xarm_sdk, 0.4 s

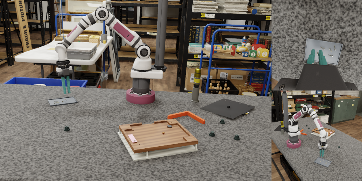R 102 -409 64, 6 9 -99, 52 -85 -5, 11. Camera 1596 27 608, -94 -3 -33, -5 100 4
arm.set_servo_cartesian([102.1, -409.5, 63.5, -177.2, -5.7, 31.3])
arm.set_gripper_position(118)

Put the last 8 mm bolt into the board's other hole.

arm.set_servo_cartesian([76.8, -430.3, 33.9, -179.9, -2.1, 39.7])
